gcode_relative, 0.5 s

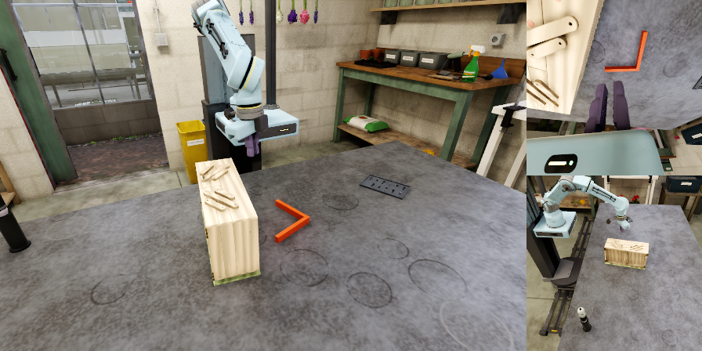R 633 -197 228, 5 5 -100, -50 86 2, 10. Base. Camera 1268 -449 521, -81 35 -48, 41 91 -2

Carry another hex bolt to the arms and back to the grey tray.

G91 G1 X2.0 Y111.2 Z7.2 A-7.4 B11.5 C20.6 S10.2
